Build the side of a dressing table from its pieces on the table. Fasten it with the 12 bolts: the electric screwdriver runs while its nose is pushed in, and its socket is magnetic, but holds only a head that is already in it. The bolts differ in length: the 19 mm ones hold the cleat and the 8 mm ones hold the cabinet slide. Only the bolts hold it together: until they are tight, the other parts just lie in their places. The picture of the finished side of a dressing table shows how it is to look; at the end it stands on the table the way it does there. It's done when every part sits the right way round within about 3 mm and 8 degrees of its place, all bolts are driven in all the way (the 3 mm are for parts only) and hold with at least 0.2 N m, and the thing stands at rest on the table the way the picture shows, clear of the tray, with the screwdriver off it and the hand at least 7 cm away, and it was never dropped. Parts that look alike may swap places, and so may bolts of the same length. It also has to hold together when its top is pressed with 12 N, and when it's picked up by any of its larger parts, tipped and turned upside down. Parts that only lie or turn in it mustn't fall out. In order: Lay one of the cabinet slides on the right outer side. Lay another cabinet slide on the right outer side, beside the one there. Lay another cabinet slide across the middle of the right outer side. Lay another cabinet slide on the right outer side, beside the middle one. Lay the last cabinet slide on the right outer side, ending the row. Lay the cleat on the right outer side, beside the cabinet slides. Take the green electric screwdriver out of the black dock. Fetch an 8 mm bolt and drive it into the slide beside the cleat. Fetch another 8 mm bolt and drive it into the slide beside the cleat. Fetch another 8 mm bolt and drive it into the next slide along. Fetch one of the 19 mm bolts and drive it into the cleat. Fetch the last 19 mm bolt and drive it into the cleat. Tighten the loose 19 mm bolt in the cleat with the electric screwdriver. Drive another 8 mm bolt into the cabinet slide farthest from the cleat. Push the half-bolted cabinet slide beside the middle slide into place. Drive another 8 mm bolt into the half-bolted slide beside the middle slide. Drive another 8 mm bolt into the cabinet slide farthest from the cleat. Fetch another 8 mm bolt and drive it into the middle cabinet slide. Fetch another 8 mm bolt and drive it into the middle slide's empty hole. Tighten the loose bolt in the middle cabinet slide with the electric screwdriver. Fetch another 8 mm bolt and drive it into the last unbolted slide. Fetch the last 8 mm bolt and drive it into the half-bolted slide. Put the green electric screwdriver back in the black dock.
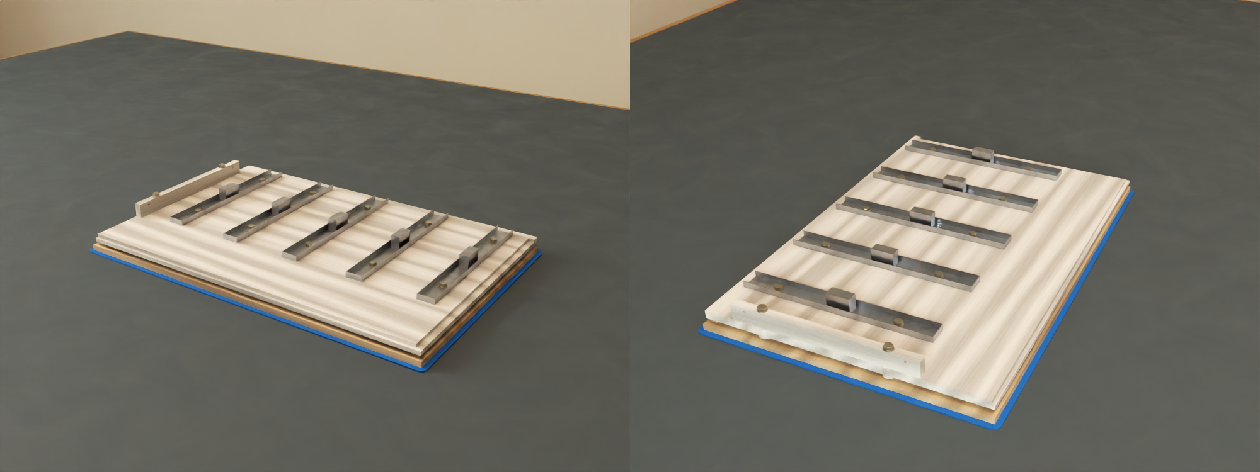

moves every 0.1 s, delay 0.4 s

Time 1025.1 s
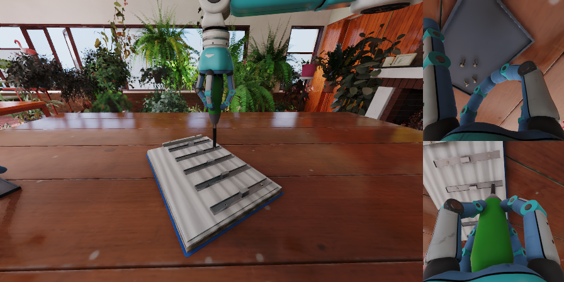C525 R499518344500600501594500466026t500480622i520500622m500519622r479500622e570463327 L373549292500600500593500463000t500505611i583500619m500494611r418500619e366475223 E476525

Rt501531479i460499466m504460467r539499468
R500498499t501531479i460499466m504460467r539499468
R500500499t501531479i460499466m504460467r539499468
R500502499t501531479i460499466m504460467r539499468
R501501499t501531479i460499466m504460467r539499468
Rt501531479i460499466m504460467r539499468
Rt501531479i460499466m504460467r539499468
Rt501531479i460499466m504460467r539499468
Rt501531479m504460467r539499468
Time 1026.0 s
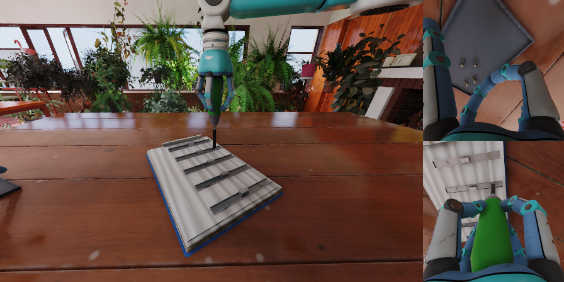C525 R499519344500600501594500466026t500480622i520500622m500519622r479500622e570464327 L373549292500600500593500463000t500505611i583500619m500494611r418500619e366475223 E476525

Rt501531479m504460467r539499468
Rt501531479m504460467r539499468
Rt501531479m504460467r539499468
Rt501531479m504460467r539499468
Rt501531479m504460467r539499468
Rt501531479m504460467r539499468
Rt501531479m504460467r539499468
R500498500t501531479m504460467r539499468
Rt501531479m504460467r539499468
Rt501531479m504460467r539499468
R500497498t501531479m504460467r539499468
Rt501531479m504460467r539499468
R500497499t501531479m504460467r539499468
Rt501531479m504460467r539499468
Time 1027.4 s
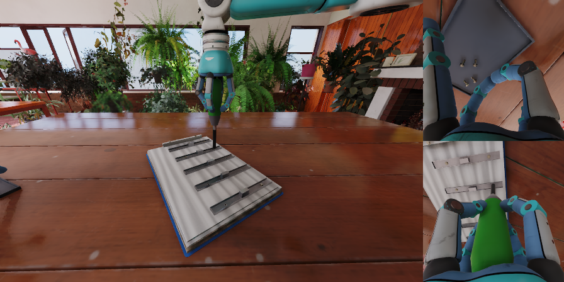C525 R499520345500600501594500466026t500480622i520500622m500519622r479500622e570464327 L373549292500600500593500463000t500505611i583500619m500494611r417500619e366475223 E476525

Rt501531479m504460467r539499468
Rt501531479m504460467r539499468
Rt501531479m504460467r539499468
R500499499t501531479m504460467r539499468
R500501499t501531479m504460467r539499468
R500503499t501531479m504460467r539499468
R501504499t501530479m504460467r539499468
Rt501530479m504460467r539499468
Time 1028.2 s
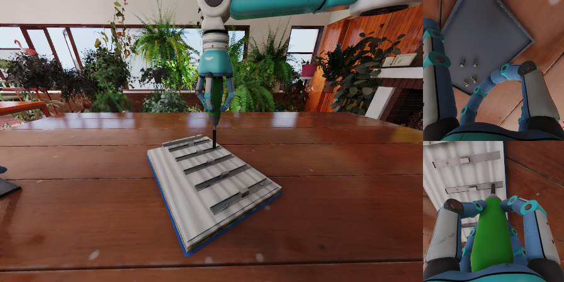C525 R499520344500600501594500466026t500480622i520500622m500519622r479500622e570464327 L373549292500600500593500463000t500505611i583500619m500494611r417500619e366475223 E476525

Rt501530479m504460467r539499468
Rt501530479m504460467r539499468
Rt501530479m504460467r539499468
Rt501530479m504460467r539499468e501507501
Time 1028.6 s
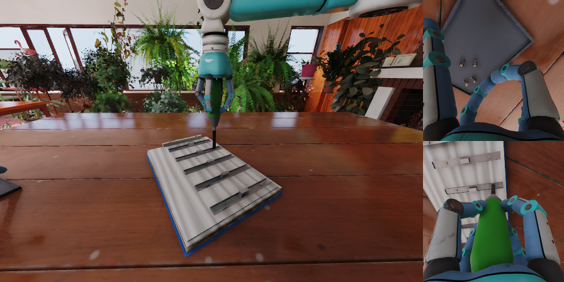C525 R499520345500600501594501466026t500480622i520500622m500519622r479500622e570465327 L373549292500600500593500463000t500505611i583500619m500494611r417500619e366475223 E476525

R501503499t501530479m504460467r539499468
Rt501530479m504460467r539499468
Rt501530479m504460467r539499468
R501502499t501530479m504460467r539499468
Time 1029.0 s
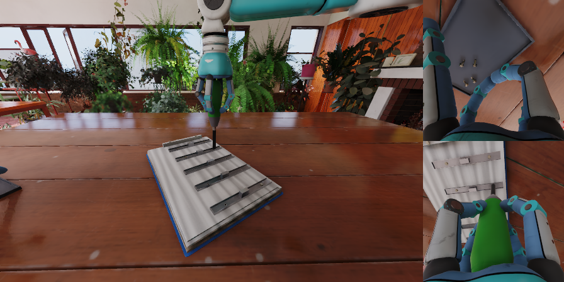C525 R499520345500600501594501466026t500480622i520500622m500519622r479500622e570465327 L373549292500600500593500463000t500505611i583500619m500494611r417500619e366475223 E476525

Rt501530479m504460467
Rt501530479m504460467
R501503499t501530479m504460467
Rt501530479m504460467
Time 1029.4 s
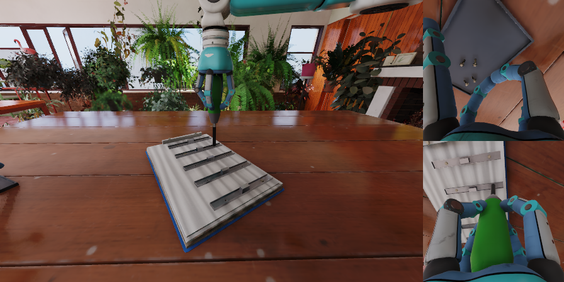C525 R500519342500600501594501465026t500480622i520500622m500519622r479500622e570464325 L373547292500600500592500461000t500505611i583500619m500494611r417500619e365475222 E476525

Rt501530479m504460467
Rt501530479m504460467
Rt501530479m504460467
Rt501530479m504460467
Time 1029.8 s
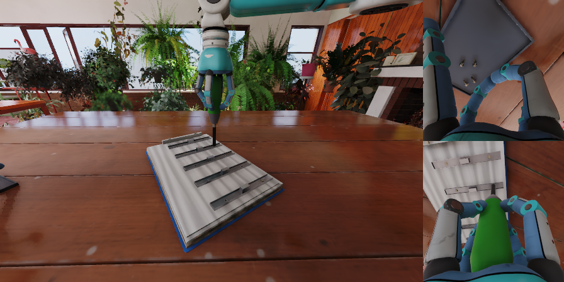C525 R500519342500600501594501465026t500480622i520500622m500519622r479500622e570464325 L373547292500600500592500461000t500505611i583500619m500494611r417500619e365475223 E476525

Rt501530479m504460467
Rt501530479m504460467
Rt501530479m504460467
Rt501530479m504460467
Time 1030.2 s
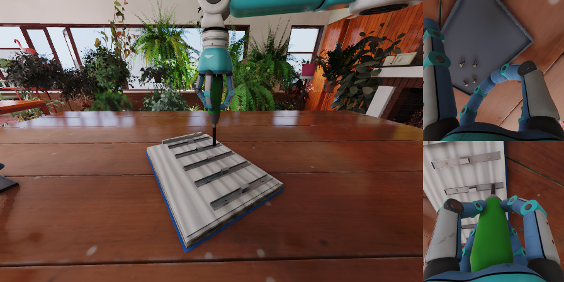C525 R500519342500600501594501465026t500480622i520500622m500519622r479500622e570464325 L373547292500600500592500461000t500505611i583500619m500494611r417500619e365475223 E476525

Rt501530479m504460467
R501503499t501530479m504460467
Rt501530479m504460467
Rt501530479m504460467
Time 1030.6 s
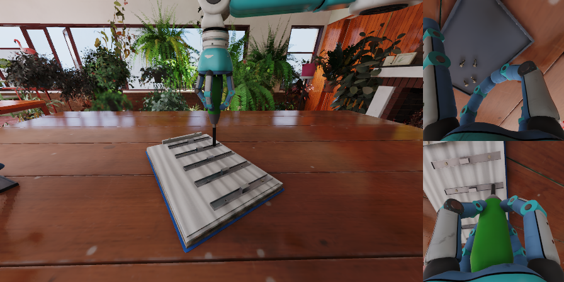C525 R500519342500600501594501465026t500480622i520500622m500519622r479500622e570465325 L373547292500600500592500461000t500505611i583500619m500494611r417500619e365475222 E476525

Rt501530479m504460467
Rt501530479m504460467
Rt501530479m504460467
Rt501530479m504460467
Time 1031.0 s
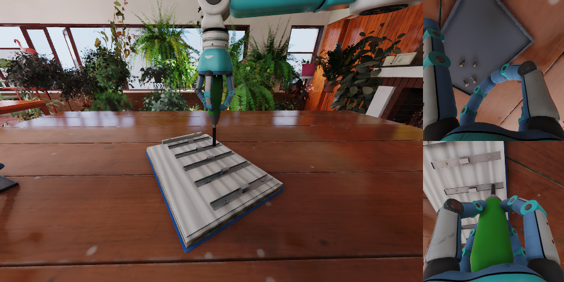C525 R500520342500600501594501465026t500480622i520500622m500519622r479500622e570465325 L373547292500600500592500461000t500505611i583500619m500494611r417500619e365475223 E476525

Rt501530479m504460467
Rt501530479m504460467
Rt501530479m504460467
Rt501530479m504460467
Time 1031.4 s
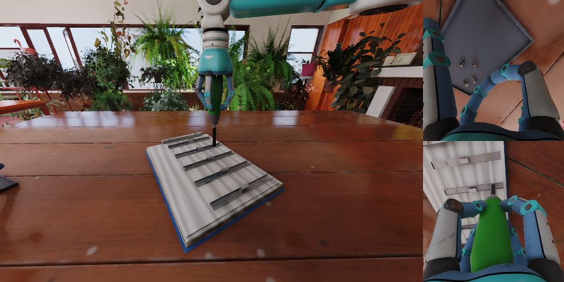C525 R500520342500600501594501465026t500480622i520500622m500519622r479500622e570465325 L373547292500600500592500461000t500505611i583500619m500494611r417500619e365475222 E476525

R501503499t501530479i460500467m504460467
Rt501530479m504460467
R501502499t501530479m504460467
Rt501530479i460500466m504460467
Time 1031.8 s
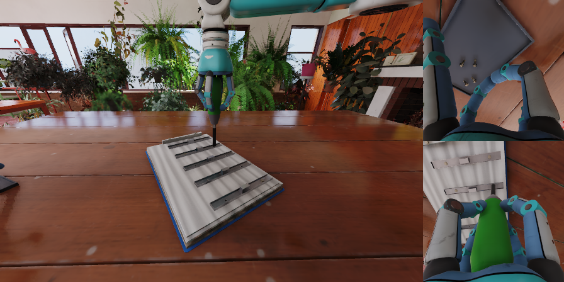C525 R500520342500600501594501465026t500480622i520500622m500519622r479500622e570465325 L373547292500600500592500461000t500505611i583500619m500494611r417500619e365475222 E476525

Rt501530479m504460467
Rt501530479m504460467
Rt501530479m504460467
Rt501530479m504460467
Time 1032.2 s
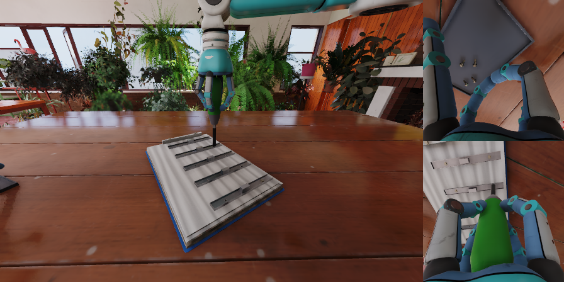C525 R500520342500600501594501465026t500480622i520500622m500519622r479500622e570465325 L373547292500600500592500461000t500505611i583500619m500494611r417500619e365475223 E476525

Rt501530479m504460467
Rt501530479m504460467
Rt501530479m504460467
Rt501530479m504460467
Rt501530479m504460467
R501498499t501530479m504460467
R501493499t501530479m504460467
R501489499t501530479m504460467
R499485498t501530479m504460467
R492482493t501530479i459500466m504460467
R485485487t501530479m504460467
R478491483t501530479m504460467
R474497481t501530479m504460467
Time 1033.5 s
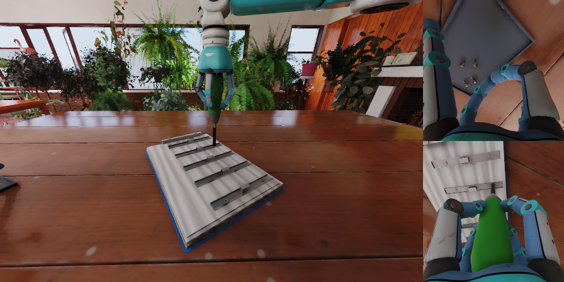C525 R500518342500600501594500465026t500480622i520500622m500519622r479500622e570464324 L373547292500600500592500461000t500505611i583500619m500494611r417500619e365475222 E476525

R473498481t501530479m504460467
R474499481t501530479m504460467
R479499484t501530479m504460467
R486499488t501530479m504460467
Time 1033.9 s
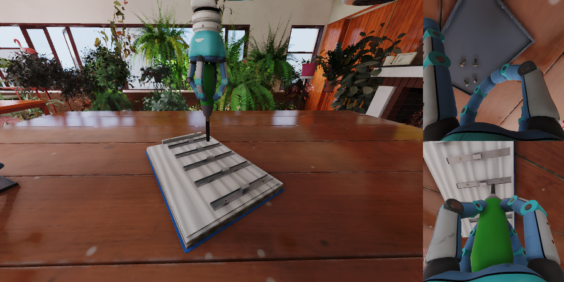C525 R494513338500600501594500465026t500480622i520500622m500519622r479500622e565461324 L373547292500600500592500461000t500505611i583500619m500494611r417500619e365474222 E476525

R493498493t501530479m504460467
Rt501530479m504460467
Rt501530479m504460467
Rt501530479m504460467
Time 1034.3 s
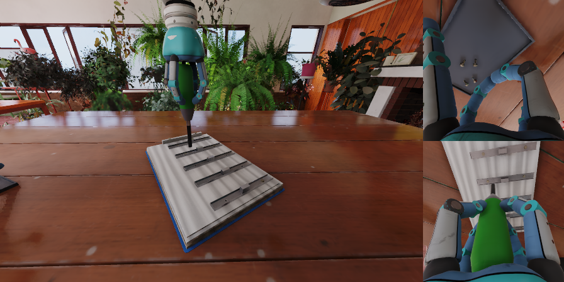C525 R483513330500600501594500465026t500480622i520500622m500519622r479500622e555462324 L373547292500600500592500461000t500505611i583500619m500494611r417500619e365475222 E476525

Rt501530479m504460467
Rt501530479m504460467
Rt501530479m504460467
Rt501530479m504460467
Rt501530479m504460467
Rt501530479m504460467
Rt501530479m504460467
Rt501530479m504460467
Rt501530479m504460467
Rt501530479m504460467
Rt501530479m504460467
Rt501530479m504460467
Rt501530479m504460467
Rt501530479m504460467
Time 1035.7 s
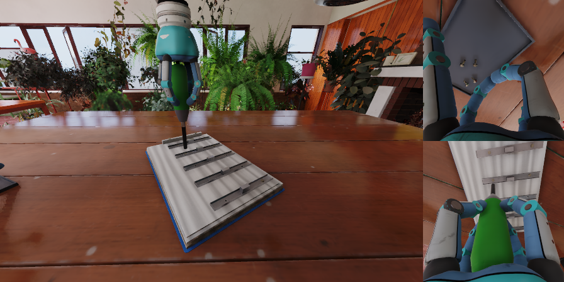C525 R481513329500600501594500465026t500480622i520500622m500519622r479500622e553462324 L373547292500600500592500461000t500505611i583500619m500494611r417500619e365475222 E476525

Rt501530479m504460467
Rt501530479m504460467
Rt501530479m504460467
Rt501530479m504460467
Rt501530479m504460467
Rt501530479m504460467
Rt501530479m504460467 Lt500494496
Rt501530479m504460467
Rt501530479m504460467
Rt501530479m504460467
Rt501530479m504460467
Rt501530479m504460467 Lm500511490
Rm504460467
Rm504460467
Rm504460467
Rm504460467
Rm504460467
R500501501m504460467
R499506502m504460467
R499508502m504460467
R499506502m504460467
R500504501m504460467
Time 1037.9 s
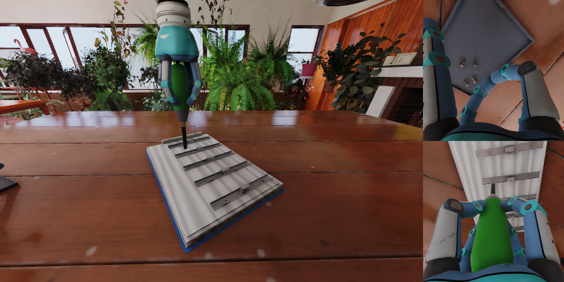C525 R481513329500600501594501465026t500480622i520500622m500519622r479500622e553462324 L373547292500600500592500461000t500505611i583500619m500494611r417500619e365475222 E476525

R500503500m504460467
R500501499m504460467
Rm504460467
Rm504460467
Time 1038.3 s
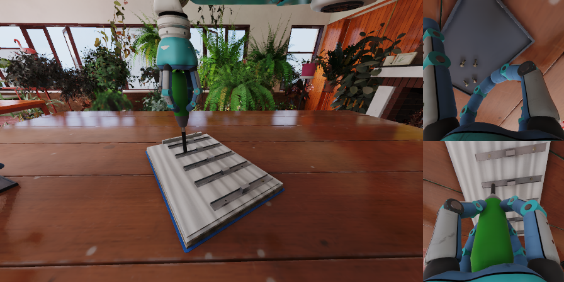C525 R480518330500600501594500465026t500480622i520500622m500519622r479500622e553464324 L373547292500600500592500461000t500505611i583500619m500494611r417500619e365475222 E476525

Rm504460467
Rm504460467
Rm504460467
Rm504460467
R501497499m504460467
R501499499m504460467
R501501499m504460467
R500504499m504460467
Rt501530479i460500466m504460467
R501503499t501530480m504460467
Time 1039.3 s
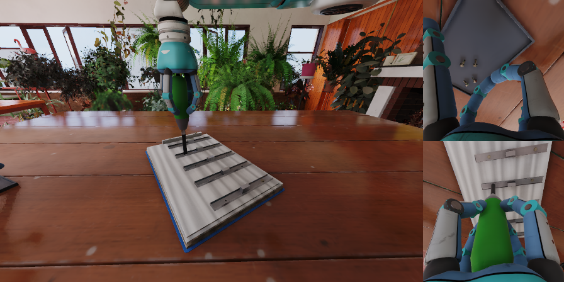C525 R480519330500600501594500465026t500480622i520500622m500519622r479500622e553465324 L373547292500600500592500461000t500505611i583500619m500494611r417500619e365475222 E476525

R501502499t501530480m504460467
R501502499500501500500t501530479i460500467m504460467
Rt501530479i460500466m504460467
Rt501530479m504460467
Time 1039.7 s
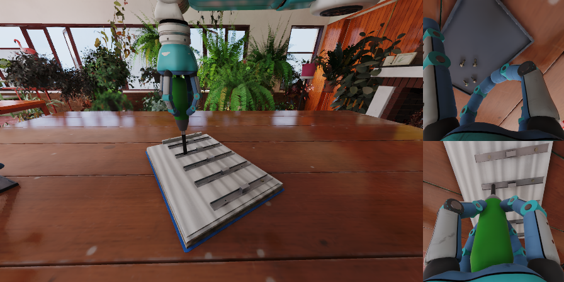C525 R480520330500600501594501465026t500480622i520500622m500519622r479500622e552465324 L373547292500600500592500461000t500505611i583500619m500494611r417500619e365475222 E476525

R501503499t501530479m504460467
Rt501530480m504460467
Rt501530480m504460467
R501500499m504460467 L500493500
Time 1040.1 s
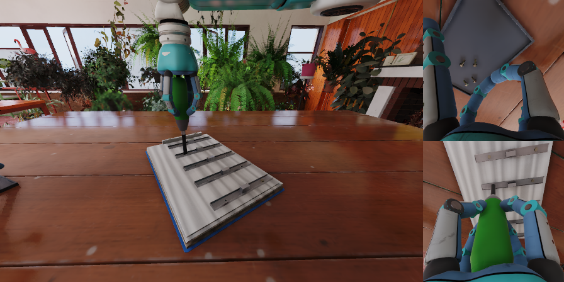C525 R480520330499600501594501465026t500480622i520500622m500519622r479500622e553465324 L373547292500600500592500461000t500505611i583500619m500494611r417500619e365475222 E476525

R500496499m504460467 L500483500
R501492499t501530479m504460467 L502474500501499499500
R501489499m504460467 L507472500501496497500
R500479499t501530479i459500465m504460466 L513475500502491493500
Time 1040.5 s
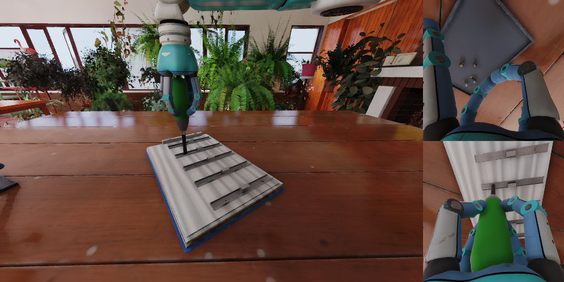C525 R480520330499600501594501465026t500480622i520500622m500519622r479500622e553465324 L373547292500600500592500461000t500505611i583500619m500494611r417500619e365475222 E476525

R500469499m504460467 L519483501504484489500
R498462495i460500466m504460467 L523490502504479485500
R493458488t501530479m504460467 L526492501503478483500
R488457480m504460467 L527492501502479483500
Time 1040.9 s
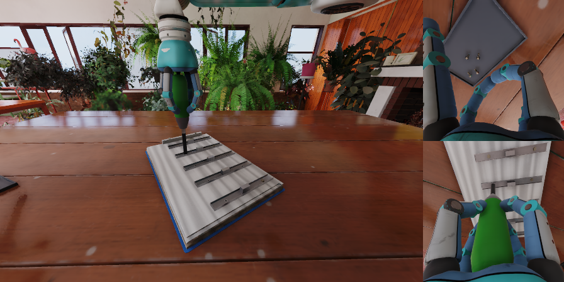C525 R480517330500600501594501465026t500480622i520500622m500519622r479500622e553464324 L374538292502600501593498464000t500505611i583500619m500494611r417500619e364471221 E476525

R484459472m504460467 L527492501500479482500
R482461467m504460467 L527492501499480481500
R481462466t501530480m504460467 L527492501498480482500
R483464469t501530480m504460467 L528492502497480481500
